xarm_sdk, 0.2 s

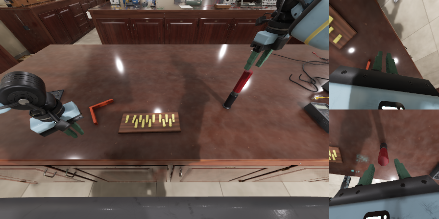R 652 -378 262, 0 0 -100, 37 -93 0, 56. L 410 330 122, 0 0 -100, -64 76 0, 12. Base. Head 0 50. Camera 205 0 504, 64 0 -77, 0 -100 0
right.set_servo_cartesian([652.1, -377.6, 262.5, 179.9, -0.2, 22.0])
right.set_gripper_position(434)
left.set_servo_cartesian([410.2, 329.5, 122.0, -180.0, 0.1, -139.8])
left.set_gripper_position(92)
base.move(0.0, 0.0, 0.0)
head.move(-0.1, 50.0)

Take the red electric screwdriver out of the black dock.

right.set_servo_cartesian([652.2, -377.4, 261.6, 179.9, -0.2, 22.1])
left.set_servo_cartesian([410.3, 329.6, 122.0, -180.0, 0.1, -139.8])
